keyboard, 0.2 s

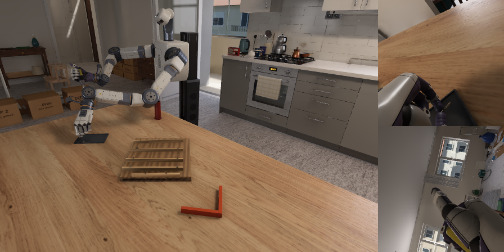R -725 286 1420, -1 -52 -85, -100 6 -3, 0, tips 67 94 80, 21 42 82, 5 40 80, -11 39 78, -29 45 76. L -535 542 998, 0 100 -5, 0 5 100, 0, tips 18 -39 106, 19 -55 108, 7 -45 63, -11 -43 56, -22 -42 51. Base. Camera 564, 1 43 90, 100 -1 0

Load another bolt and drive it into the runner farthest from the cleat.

-
